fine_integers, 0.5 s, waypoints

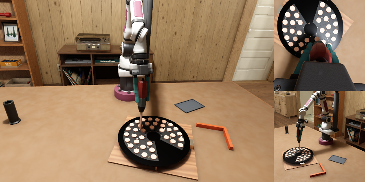R 373 11 184, 28 5 -96, 15 -99 -1, 32. Camera 951 -117 520, -88 16 -46, 16 99 4
37260,1081,18397,-30747,-2238,-4406,3195

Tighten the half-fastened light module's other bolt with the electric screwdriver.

37131,1002,17935,-30889,-2265,-4177,1981
